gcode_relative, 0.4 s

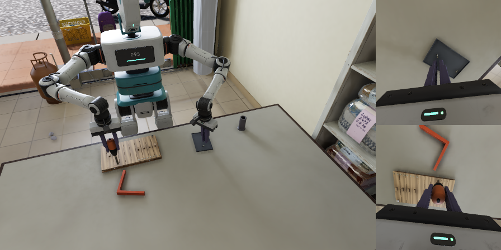R 525 -193 908, 0 0 -100, 4 -100 0, 37. L 493 294 801, -4 6 -100, -80 -60 0, 8. Base. Camera 1398 -36 1761, -73 18 -66, 26 97 -2

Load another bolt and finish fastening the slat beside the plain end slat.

T1 G91 G1 X0.0 Y0.0 Z0.0 A0.0 B0.0 C0.0 S27.5
T2 G91 G1 X4.9 Y-5.6 Z-16.3 A0.7 B0.6 C-0.7 S9.0
